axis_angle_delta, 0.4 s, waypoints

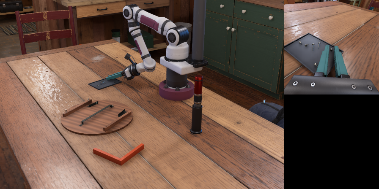R 201 -334 775, 62 -69 -38, -74 -67 0, 13. Camera 964 1347 1509, -45 -79 -41, -86 50 -2

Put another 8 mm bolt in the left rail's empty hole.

position: 0.0 0.0 -0.1; rotation: 0.82 0.57 0.02 0.2; gripper: 0.0
